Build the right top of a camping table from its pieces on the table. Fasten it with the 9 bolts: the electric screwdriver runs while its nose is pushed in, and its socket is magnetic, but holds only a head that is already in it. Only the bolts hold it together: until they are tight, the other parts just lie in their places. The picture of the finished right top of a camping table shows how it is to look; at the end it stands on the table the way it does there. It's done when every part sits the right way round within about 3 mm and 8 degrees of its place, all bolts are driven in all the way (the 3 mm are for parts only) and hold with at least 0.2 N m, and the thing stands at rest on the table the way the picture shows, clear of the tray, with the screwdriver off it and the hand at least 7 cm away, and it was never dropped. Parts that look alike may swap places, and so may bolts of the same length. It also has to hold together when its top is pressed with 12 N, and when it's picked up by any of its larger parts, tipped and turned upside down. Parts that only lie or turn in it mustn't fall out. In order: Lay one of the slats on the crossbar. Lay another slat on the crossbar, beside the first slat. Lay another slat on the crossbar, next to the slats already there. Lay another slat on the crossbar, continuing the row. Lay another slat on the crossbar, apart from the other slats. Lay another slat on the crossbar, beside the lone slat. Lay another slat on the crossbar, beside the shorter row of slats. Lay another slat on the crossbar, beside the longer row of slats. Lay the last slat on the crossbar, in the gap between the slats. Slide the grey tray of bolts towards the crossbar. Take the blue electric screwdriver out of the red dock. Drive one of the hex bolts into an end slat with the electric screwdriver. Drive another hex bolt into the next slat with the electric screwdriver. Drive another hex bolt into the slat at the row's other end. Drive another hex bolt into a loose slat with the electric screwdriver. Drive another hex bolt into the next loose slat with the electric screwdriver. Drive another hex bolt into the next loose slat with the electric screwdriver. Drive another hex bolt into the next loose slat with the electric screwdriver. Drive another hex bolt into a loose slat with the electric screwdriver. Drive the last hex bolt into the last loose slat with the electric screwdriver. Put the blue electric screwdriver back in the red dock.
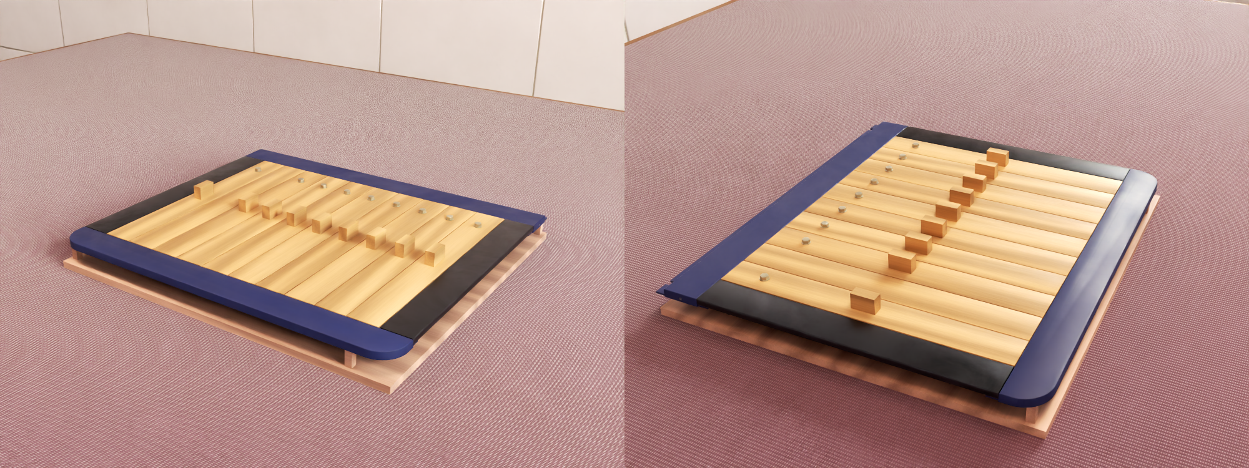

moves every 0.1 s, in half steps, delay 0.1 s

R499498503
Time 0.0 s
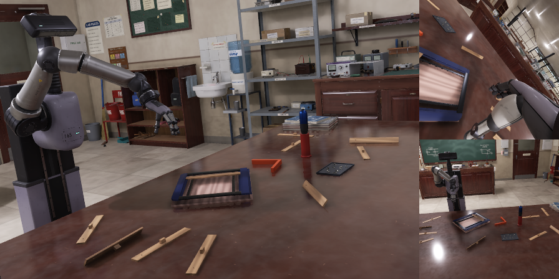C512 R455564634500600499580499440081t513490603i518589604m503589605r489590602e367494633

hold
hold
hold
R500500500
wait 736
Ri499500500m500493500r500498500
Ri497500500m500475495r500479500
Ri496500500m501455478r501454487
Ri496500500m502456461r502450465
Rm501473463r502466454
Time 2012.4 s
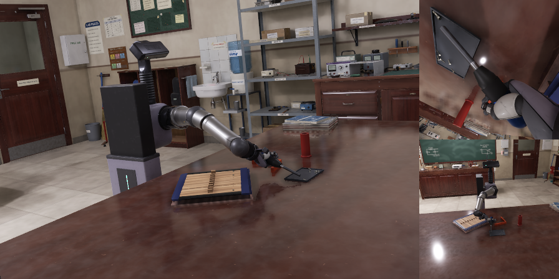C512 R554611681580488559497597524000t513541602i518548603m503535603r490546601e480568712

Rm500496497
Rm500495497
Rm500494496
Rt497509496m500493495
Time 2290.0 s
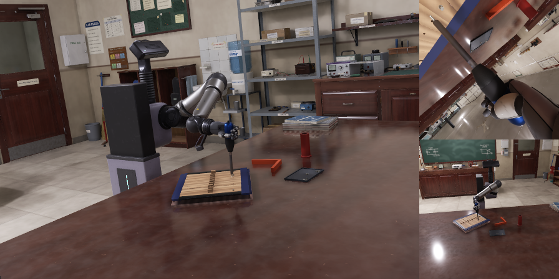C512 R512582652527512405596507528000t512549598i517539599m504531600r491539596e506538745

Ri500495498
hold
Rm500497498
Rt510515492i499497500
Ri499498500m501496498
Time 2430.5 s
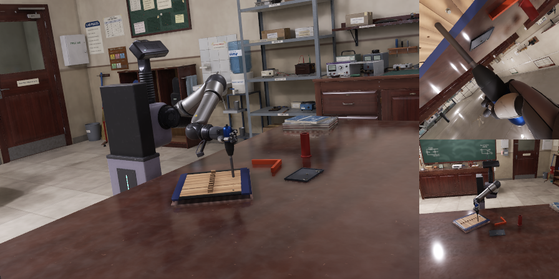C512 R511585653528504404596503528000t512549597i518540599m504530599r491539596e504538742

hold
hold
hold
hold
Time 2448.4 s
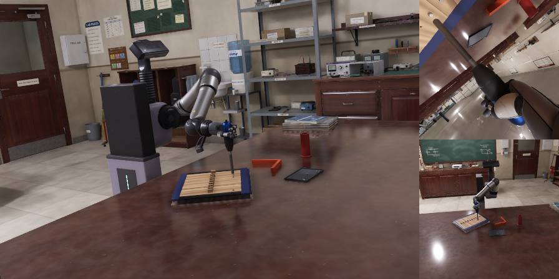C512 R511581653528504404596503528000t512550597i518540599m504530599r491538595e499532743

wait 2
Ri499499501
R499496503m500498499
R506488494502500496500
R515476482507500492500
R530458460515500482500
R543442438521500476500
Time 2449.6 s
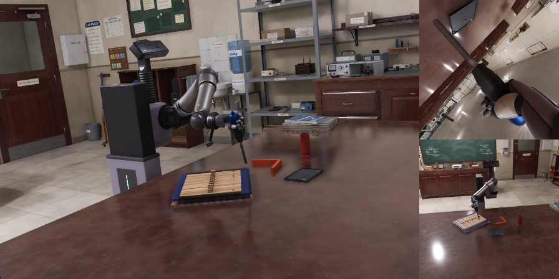C512 R520571641530513406595483528000t512550597i518540599m504530599r491538595e495532739

R585488471545502478500
R581510481546506483500i499499501
R573532490547510489500t509512494
R562550496547512494500
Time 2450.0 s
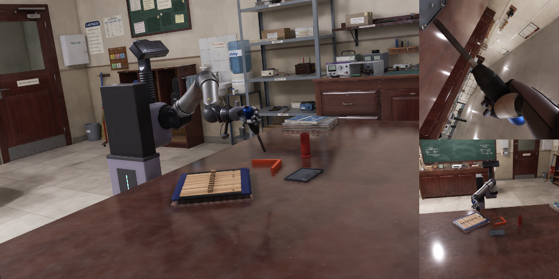C512 R536569634532534411591464519000t512550597i518540599m504530599r491538595e494535735

R549568501547516498500
R538582506548518502500
R528590509545520506500
R523594508545522506500
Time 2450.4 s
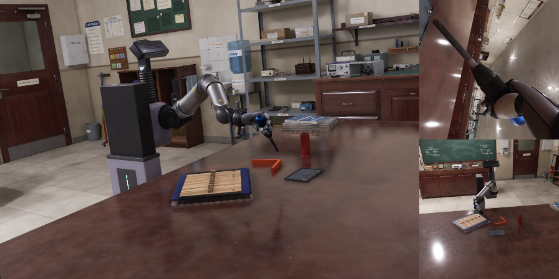C512 R543579634526553419592460504000t512550597i518540599m504530599r491538595e496538734

R515596505543524503500
R512596500542526501500
R506590494539528496500
R505584488537530492500
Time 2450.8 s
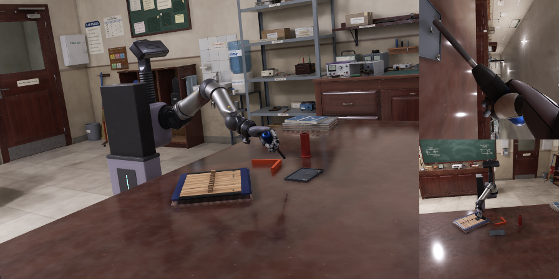C512 R546595634515572432592464483000t512550597i518540599m504530599r491538595e497543731

R509576483536532486500
R516570479533532481500
R521564481526530478500
R527562487521526476500
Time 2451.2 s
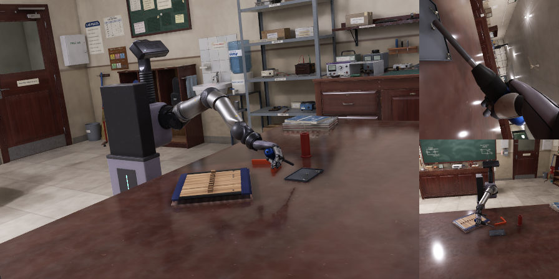C512 R548609631509584446585465460000t512550597i518540599m504530599r491538595e498553726

R525554495515518482500
R517546502
R507530505
hold
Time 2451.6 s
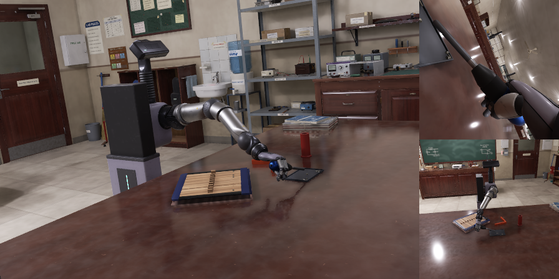C512 R552619629512588454576462447000t512550597i518540599m504530599r491538595e499564723

hold
hold
hold
hold
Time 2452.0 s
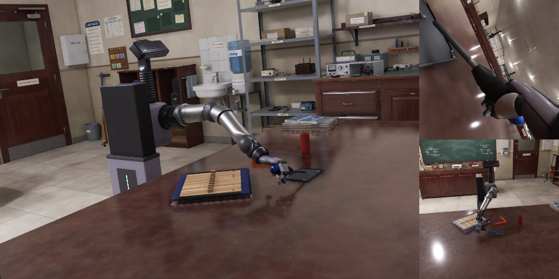C512 R552621629512588454575461447000t512550597i518540599m504530599r491538595e498566723

hold
hold
hold
hold
hold
hold
Ri499498500
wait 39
Rm500498500
hold
hold
Rm500498499
hold
hold
hold
hold
hold
hold
hold
hold
hold
hold
hold
hold
hold
Rm500498498
hold
hold
Rm500498499
Rm500498500
hold
hold
Rm500498499
hold
hold
hold
hold
hold
Rt510513493
hold
hold
hold
hold
hold
hold
hold
hold
hold
hold
hold
hold
hold
hold
hold
hold
hold
Rm500497498
hold
hold
Rm500498499
hold
hold
hold
hold
hold
hold
hold
hold
hold
hold
hold
hold
hold
hold
hold
hold
hold
hold
hold
hold
hold
hold
hold
hold
hold
hold
hold
hold
hold
hold
hold
hold
hold
hold
Ri500497500
hold
Ri499498500
Ri499499501
hold
Ri499498500
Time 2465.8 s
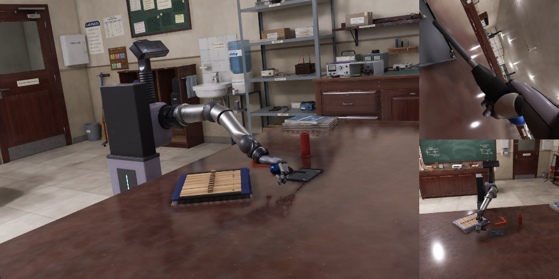C512 R552621629512588454575461447000t512550597i518540599m504530599r491538595e498566723

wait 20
R498500508499502498500
R496506514
R498510517
R498512517500502500500
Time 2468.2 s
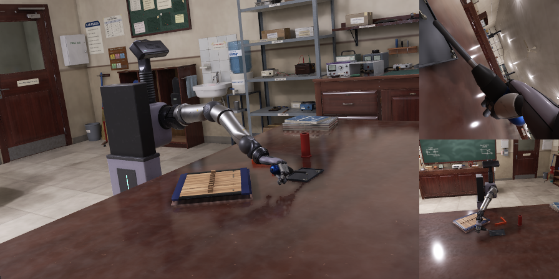C512 R552622630513588453574461446000t512550597i518540599m504530599r491538595e499565723

R499512514
R502510511
R501506509
hold
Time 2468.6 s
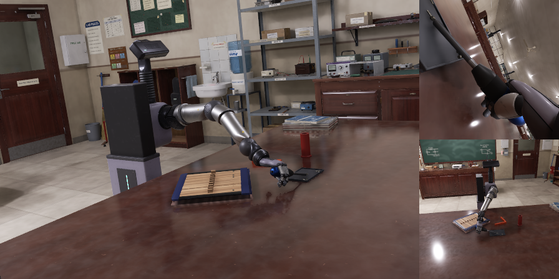C512 R552624631512588453574461446000t512550597i518540599m504530599r491538595e500565724

hold
hold
R499496505
hold
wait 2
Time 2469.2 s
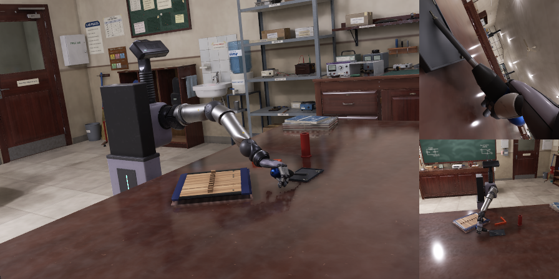C512 R552625631512588453574461445000t512550597i518540599m504530599r491538595e500566724

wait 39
Rm500497498
hold
hold
hold
hold
Rm500498499
hold
hold
hold
hold
hold
hold
hold
hold
hold
hold
hold
hold
hold
hold
hold
hold
hold
hold
hold
hold
hold
hold
hold
hold
hold
hold
hold
hold
hold
hold
hold
hold
hold
hold
hold
Ri500497500
hold
Ri499498500
Ri499499501
Rt509512494
Ri499498500
hold
hold
hold
Rt509513493i500497500
hold
R502492503498500501500i499498500
R503490505497498502500t509512494i499499501
R504492507
Ri499498500
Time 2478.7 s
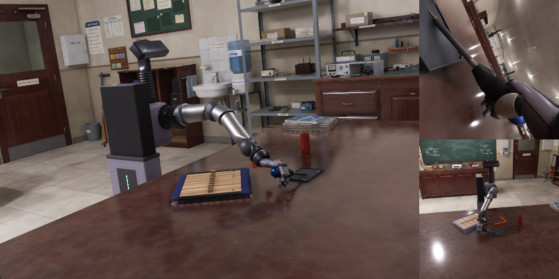C512 R553625631512587453574461446000t512550597i518540599m504530599r491538595e500566724

hold
R501498509
R503498510i500497500
R506496510
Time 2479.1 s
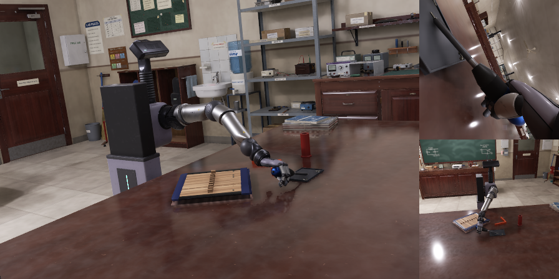C512 R553624632512587452575461447000t512550597i517540599m504530599r491538595e500566724

R506496510
R505496513i499499501
R505496516
R506496518500502500500
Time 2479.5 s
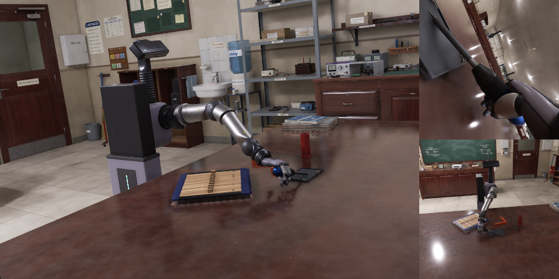C512 R554624633512587452575461447000t513550597i518540599m504530599r491538595e501565725

R507494519
R508496521i499498500
R509494523500502500500
R510494525500504500500
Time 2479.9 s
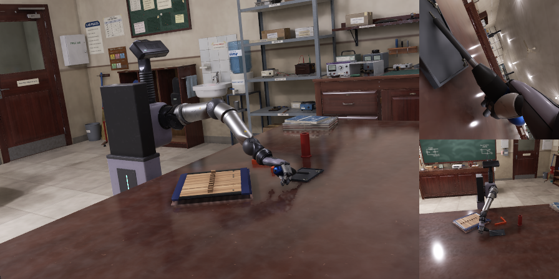C512 R556624635512587452574461446000t512550597i518540599m504530599r491538595e503564726

R511494526m500498499
R512494528498504501500
R513494527
R512494528498504501500
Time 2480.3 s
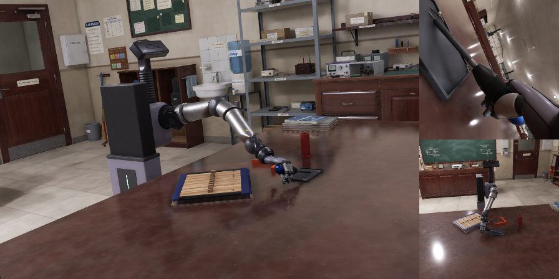C512 R558624638511587452573460445000t512550597i518540599m504530599r491538595e505562729

R514492529
R513494527499502503500
R518494522499498503500
R518494515499494503500
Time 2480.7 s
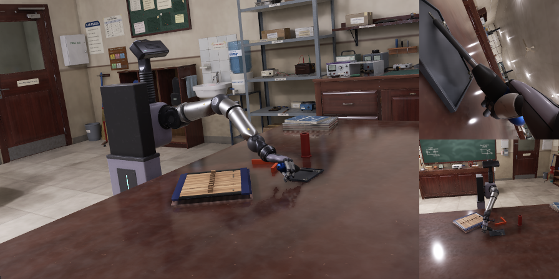C512 R560623642509587451573460444000t512550597i518540599m504530599r491538595e508560733

R520494507500490500500
R515494503500488500500
R511496503
hold
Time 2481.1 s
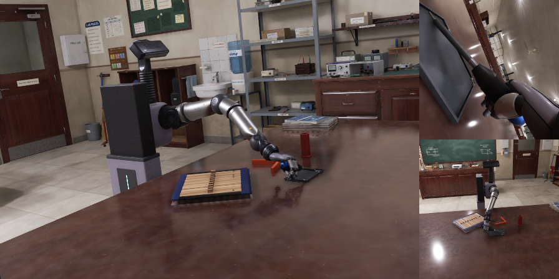C512 R563623643510587451575461447000t512550597i518540599m504530599r491538595e507560732

hold
hold
hold
hold
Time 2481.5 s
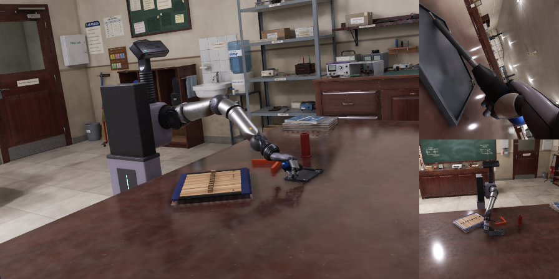C512 R564623643511587451577461449000t512550597i518540599m504530599r491538595e506560731

hold
hold
hold
hold
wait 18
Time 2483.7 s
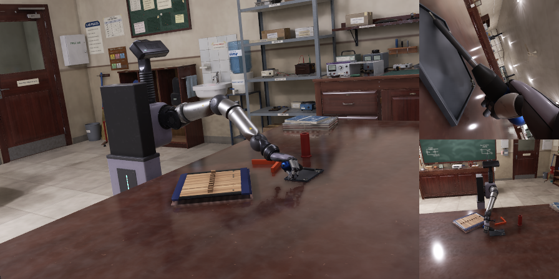C512 R564623643511587451577461449000t512550597i518540599m504530599r491538595e506561731

hold
hold
hold
hold
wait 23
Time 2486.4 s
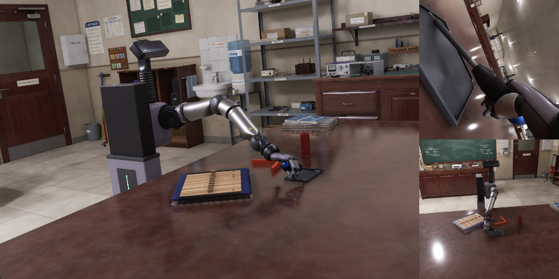C512 R564623643511587451577461449000t512550597i518540599m504530599r491538595e506561731

hold
hold
hold
hold
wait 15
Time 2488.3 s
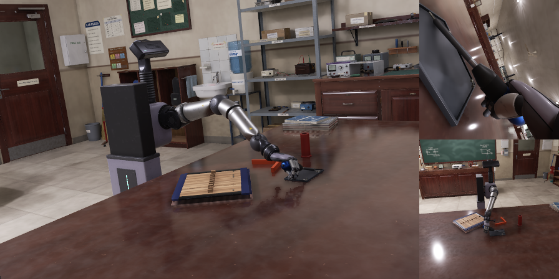C512 R564623643511587451577461449000t512550597i518540599m504530599r491538595e506561731

hold
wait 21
R501496502500496500500
R506496499500494500500
R508496498500492500500
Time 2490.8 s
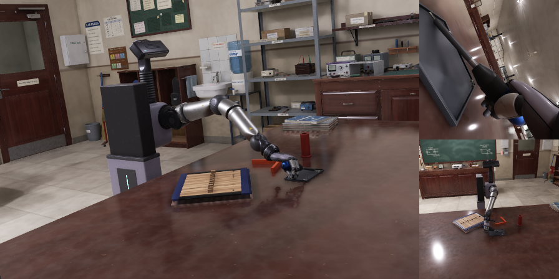C512 R564623643512587451577461450000t512550597i518540599m504530599r491538595e506561731

R510496497500490500500
R511496496500488500500
R511496496500488500500
R509498495
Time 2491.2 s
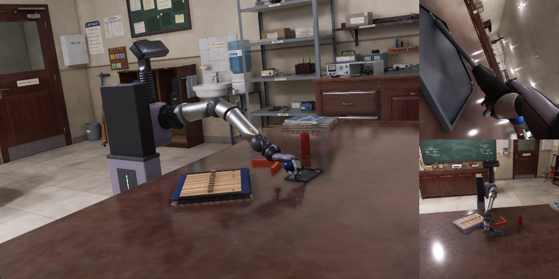C512 R566623641515587452580461454000t512550597i518540599m504530599r491538595e503562727

R504498500499494498500
R503496501
hold
R501494506
